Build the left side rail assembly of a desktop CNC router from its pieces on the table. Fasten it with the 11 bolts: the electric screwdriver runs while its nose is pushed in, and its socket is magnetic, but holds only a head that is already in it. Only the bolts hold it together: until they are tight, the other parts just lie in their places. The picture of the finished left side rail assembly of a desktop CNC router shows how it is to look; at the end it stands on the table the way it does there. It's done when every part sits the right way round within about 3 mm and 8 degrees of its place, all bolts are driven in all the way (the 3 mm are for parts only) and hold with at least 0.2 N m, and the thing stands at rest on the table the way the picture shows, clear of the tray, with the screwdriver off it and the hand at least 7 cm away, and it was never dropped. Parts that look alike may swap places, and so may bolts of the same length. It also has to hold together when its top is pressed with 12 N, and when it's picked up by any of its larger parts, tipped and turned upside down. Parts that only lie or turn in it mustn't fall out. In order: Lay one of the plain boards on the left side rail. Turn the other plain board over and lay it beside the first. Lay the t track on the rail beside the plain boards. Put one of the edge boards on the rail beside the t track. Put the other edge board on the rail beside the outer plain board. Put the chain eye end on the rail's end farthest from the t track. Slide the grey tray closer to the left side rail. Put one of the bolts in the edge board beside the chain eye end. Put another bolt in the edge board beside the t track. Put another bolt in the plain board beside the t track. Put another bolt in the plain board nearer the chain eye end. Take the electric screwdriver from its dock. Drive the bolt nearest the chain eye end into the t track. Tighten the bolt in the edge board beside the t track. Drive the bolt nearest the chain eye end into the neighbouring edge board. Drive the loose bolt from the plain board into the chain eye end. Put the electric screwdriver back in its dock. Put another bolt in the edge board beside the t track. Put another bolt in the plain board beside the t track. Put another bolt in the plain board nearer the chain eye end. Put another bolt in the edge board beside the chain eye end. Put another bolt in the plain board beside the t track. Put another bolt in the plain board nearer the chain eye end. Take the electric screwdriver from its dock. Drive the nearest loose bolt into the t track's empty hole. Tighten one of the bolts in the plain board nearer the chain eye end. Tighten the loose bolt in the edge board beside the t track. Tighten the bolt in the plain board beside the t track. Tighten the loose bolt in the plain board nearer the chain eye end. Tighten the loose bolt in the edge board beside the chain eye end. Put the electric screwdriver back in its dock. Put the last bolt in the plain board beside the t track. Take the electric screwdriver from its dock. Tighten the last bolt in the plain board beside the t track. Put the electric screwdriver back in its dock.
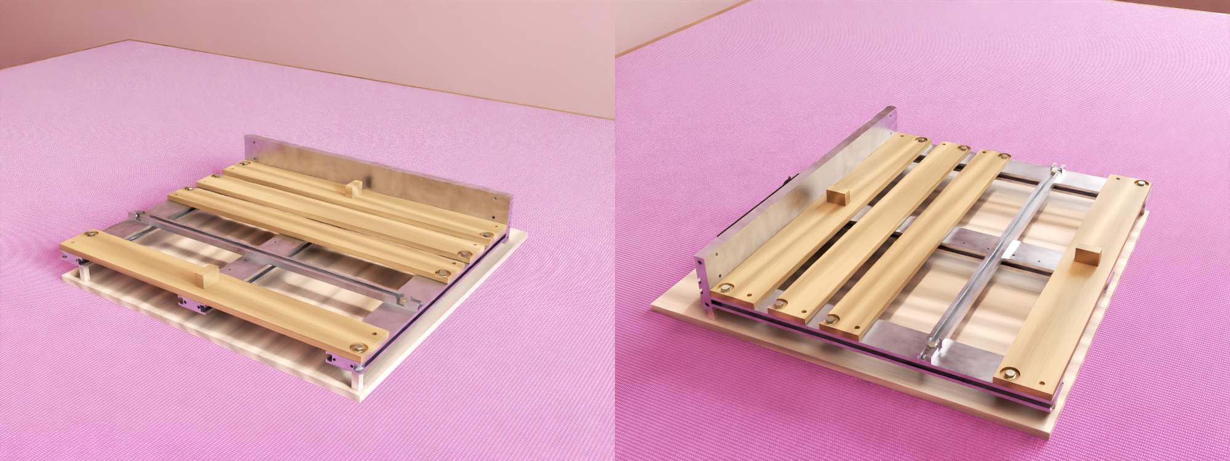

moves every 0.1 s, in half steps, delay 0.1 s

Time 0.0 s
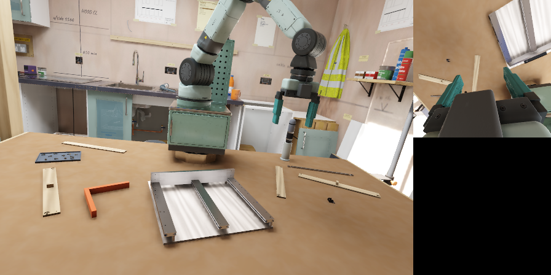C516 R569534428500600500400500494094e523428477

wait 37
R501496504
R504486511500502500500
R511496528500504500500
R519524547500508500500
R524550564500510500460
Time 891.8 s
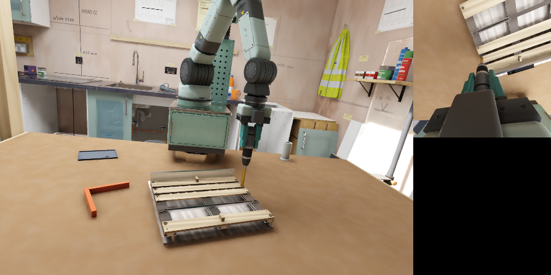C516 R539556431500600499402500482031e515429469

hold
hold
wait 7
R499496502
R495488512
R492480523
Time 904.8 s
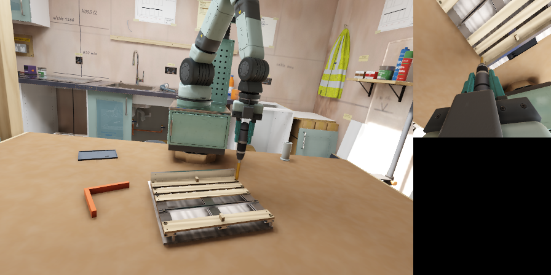C516 R536556441500600499400500507031e515426475

R498502501501464502500
R500502500501476502500
R498502501501490502500
hold
hold
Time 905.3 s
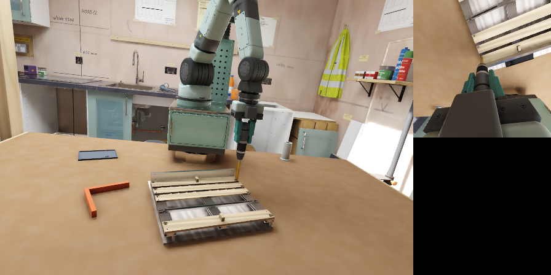C516 R536556441500600499402500482031e513425474

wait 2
R498500501
R498496501
R500492500
R502492499
R499492498
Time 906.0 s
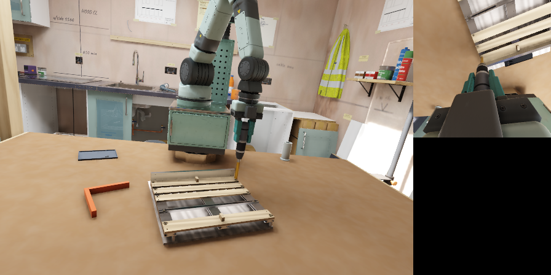C516 R535555442499600500402499482031e513425475

R500492500
R502492499
R500494500
R500496500
R500496500
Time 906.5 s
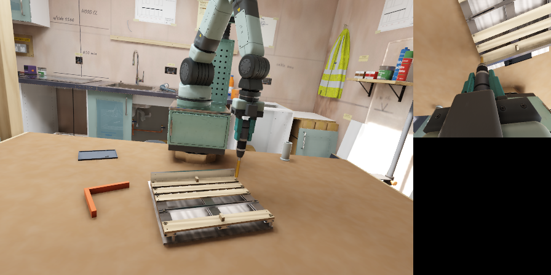C516 R535554441499600499402499482031e512425476

hold
hold
hold
hold
hold
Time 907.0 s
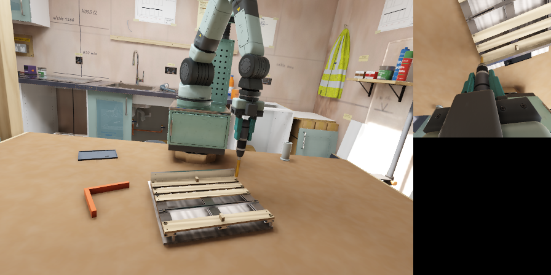C516 R535553441499600499402499482031e512424476

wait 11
R500500500
R500504500
R499506498
hold
R500498500
hold
R500500500
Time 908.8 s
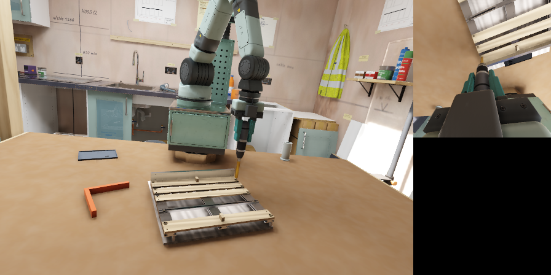C516 R535554441499600499402499482031e513425475

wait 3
R500500500
hold
R500500500
hold
hold
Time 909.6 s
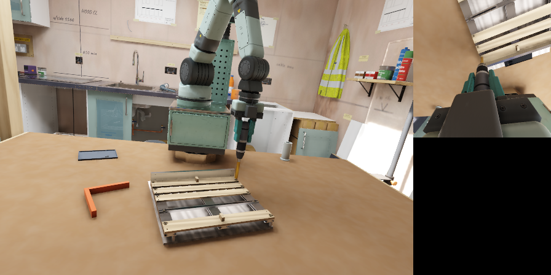C516 R535555441499600499402499482031e513425475

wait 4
R501500502
R501500504
R503500503
R505500503
R504500499
R503500497
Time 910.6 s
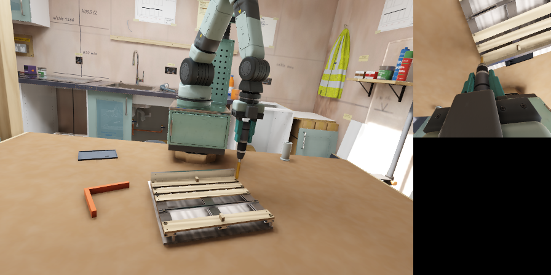C516 R536555442499600499402499482031e514425475

R501500496
R498500494
hold
R497500497
R497500497
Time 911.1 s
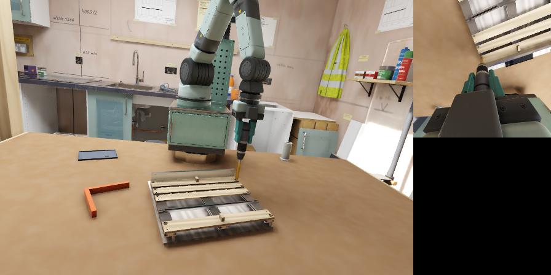C516 R536556441499600500402499482031e514426474

R495500497
R496500499
R494500502
R497502503
R497502505
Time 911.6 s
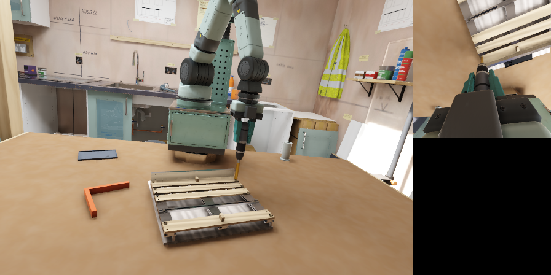C516 R535555441500600499402500482031e513425474

R500500506
R500500506
R501500504
R503502503
R505500503
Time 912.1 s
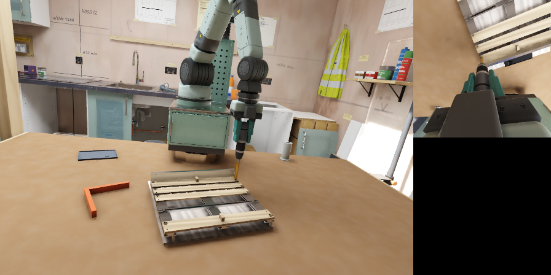C516 R535556442500600499402499482031e513425475

R505500503
R504500501
R504500499
hold
R498502499
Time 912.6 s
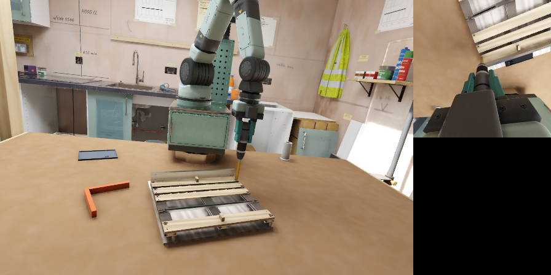C516 R536556442499600499402499482031e514425475

hold
R498500499
R497500497
R497500497
hold
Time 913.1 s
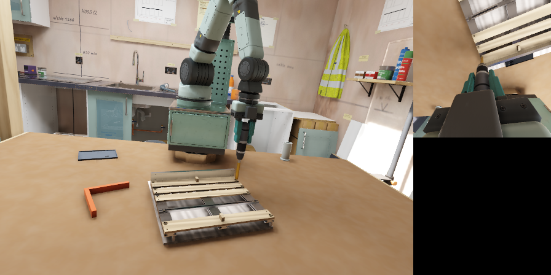C516 R535556441500600500402500482031e513425474

hold
R500500500
R501500502
hold
hold
hold
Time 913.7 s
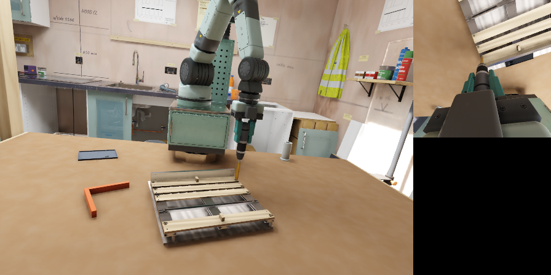C516 R536556441500600499402500482031e513425475

hold
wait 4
R498500501500514500500
R501502502500528500500
R500500500501534502500
R499500498501536502500
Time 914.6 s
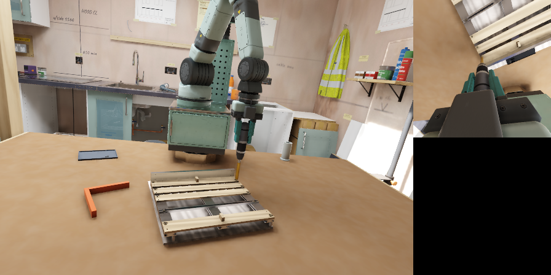C516 R536556442500600499400500495031e514425475

R499500498502538499500
R499500498500536500500
R498498499500536500500
R498500499500536500500
R498500501500536500500
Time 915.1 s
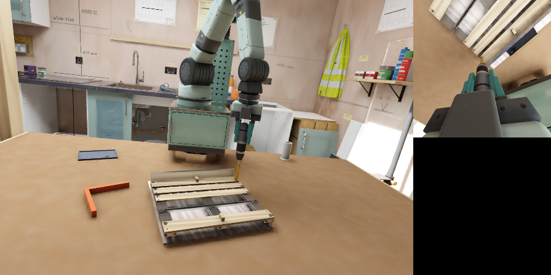C516 R535556441500600500404500529031e516426476

R499500502500536500500
R499500504500536500500
R501500504501534502500
R502502501501536502500
R502502501502536499500
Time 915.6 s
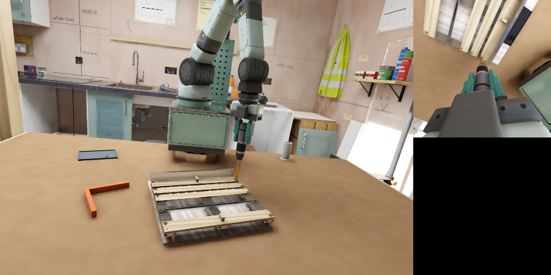C516 R535556442499600499419500559031e519426478

R500502500502536499500
R500500500502532499500
R500500500502510499500
R500502500500482500500
R500502500500466500500
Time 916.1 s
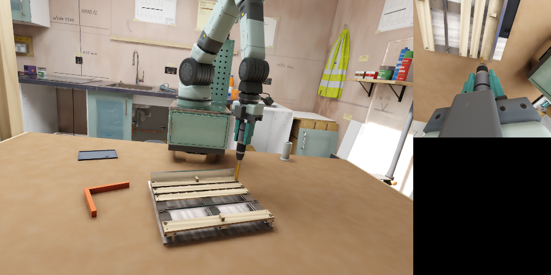C516 R535556441499600500433500574031e521426479

R498500501500462500500
R498500501502462499500
R498502501502462499500
R501502502500464500500
R501500502500464500500
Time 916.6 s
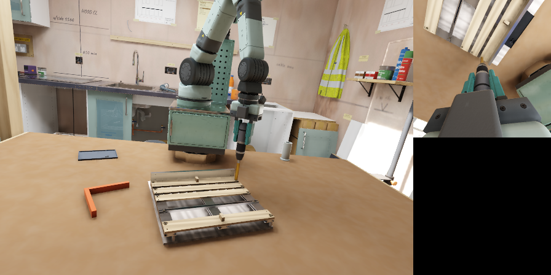C516 R535556441500600500412500548031e518426477

R500500500501464502500
R500500500502464499500
R500502500500462500500
R500502500500464500500
R500500500501464502500
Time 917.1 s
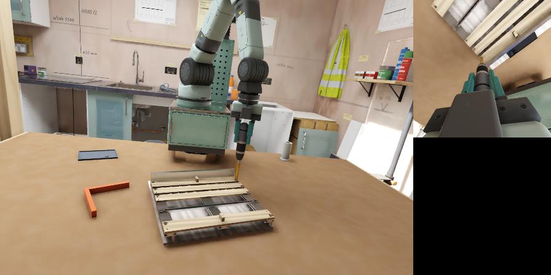C516 R535556442500600499401500515031e516426476

R500500500500464500500
R500500500500464500500
R500500500500466500500
R500500500501476502500
hold
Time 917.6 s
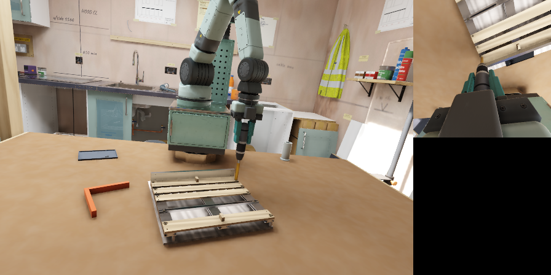C516 R535556442500600499401500483031e514426474

hold
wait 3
R500504500
hold
R500506500
hold
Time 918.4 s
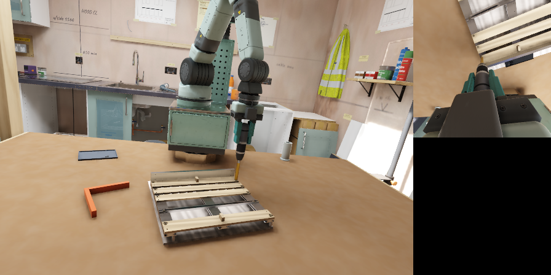C516 R535556441500600499402499482031e514426474

hold
R500506500
hold
R500506500500500500500
hold
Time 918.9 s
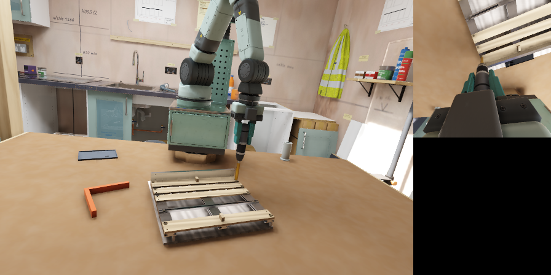C516 R535557441499600499402499482031e514426474

hold
R500506500
hold
hold
R500506500
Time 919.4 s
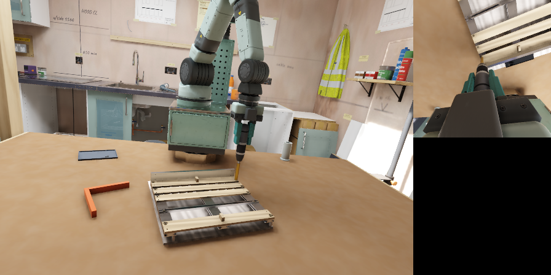C516 R535557441499600500402499482031e514426473

hold
R500506500
hold
R500506500
hold
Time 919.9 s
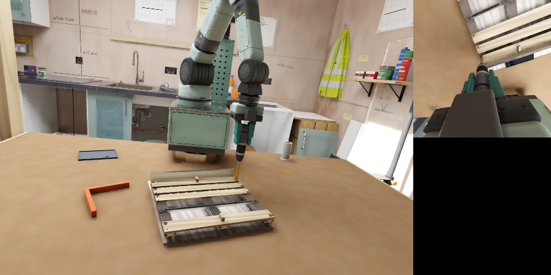C516 R535557441499600500402499482031e514426473

R500506500
hold
R500506500
hold
R500508500
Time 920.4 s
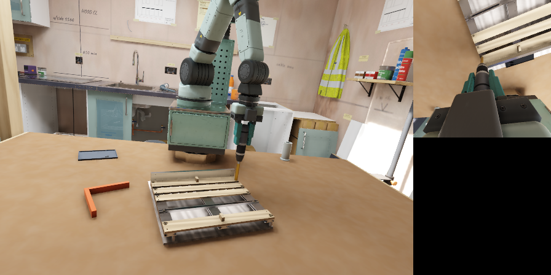C516 R535558441499600500402499482031e514427473

hold
hold
hold
hold
hold
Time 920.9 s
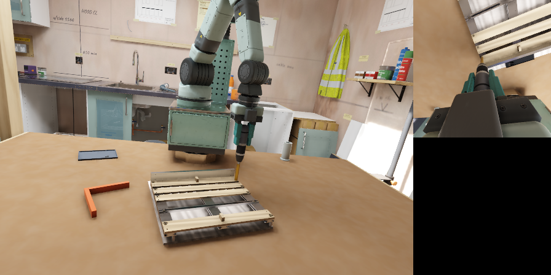C516 R535558441500600500402499482031e514427473

hold
hold
R500508500
hold
hold
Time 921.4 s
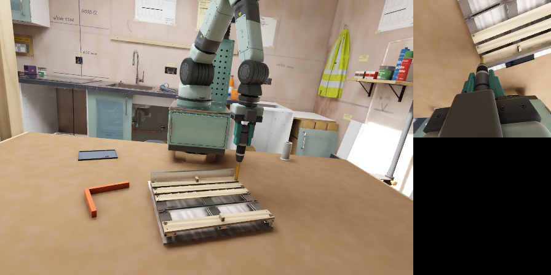C516 R535558441499600500402499482031e515427473

hold
hold
hold
hold
hold
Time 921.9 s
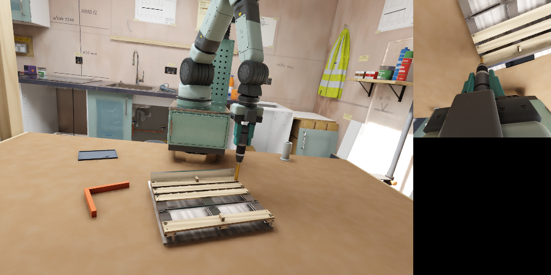C516 R535558441500600500402499481031e514427473

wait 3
R500502500
R500498500
R500494500
R500492500
R500490500
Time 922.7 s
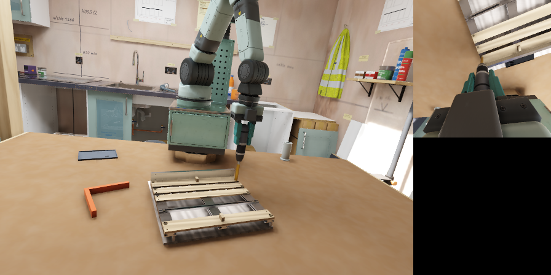C516 R535557441500600500402500482031e514426473

R500488500
R500490500
R500494500
hold
hold
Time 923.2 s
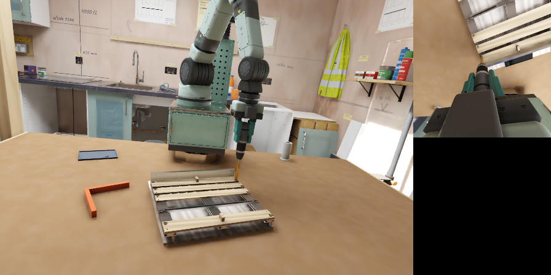C516 R535555441499600499402499482031e513425475

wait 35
R502496501
R507486508
R517476520
R531476541
R548478561
R560482572
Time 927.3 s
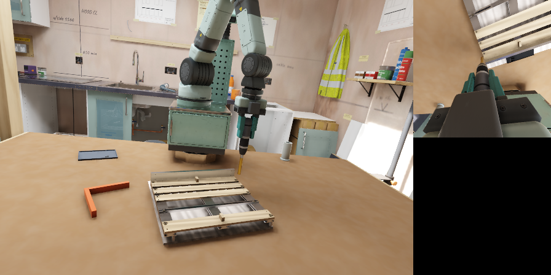C516 R539552446499600499402499482031e513423480

R566484578
R568482579
R568480578
R568480579
R565480581
